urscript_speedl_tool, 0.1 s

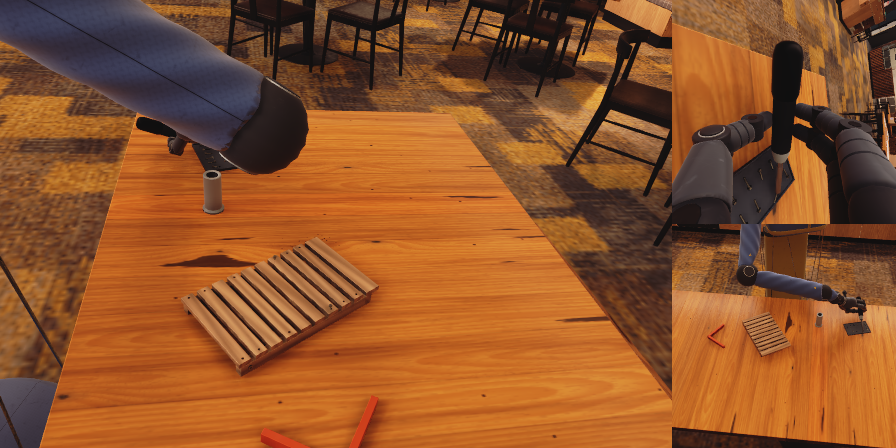R -343 643 1230, -48 63 61, 4 -68 73, 23, tips 0 -24 176, 15 21 178, -15 21 178. Base. Camera 708, 6 58 81, 100 -10 0

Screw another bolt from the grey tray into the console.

speedl(in_tool([0.000, 0.000, 0.000, 0.00, 0.00, 0.00]), a=5)
rq_move(242)
set_thumb([0.000, 0.000, 0.000])
set_index([0.000, 0.000, 0.000])
set_middle([0.000, 0.000, 0.000])
set_base([0.000, 0.000, 0.00])
